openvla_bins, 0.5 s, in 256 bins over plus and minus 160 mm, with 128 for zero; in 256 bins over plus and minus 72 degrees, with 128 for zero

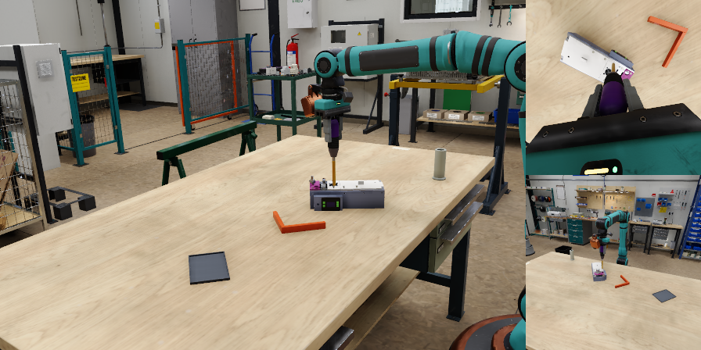R 219 -118 1559, 6 96 29, -79 22 -57, 34. Base. Camera 1361, -5 -95 -30

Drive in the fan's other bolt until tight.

127 131 129 128 128 128 3 128 128 128
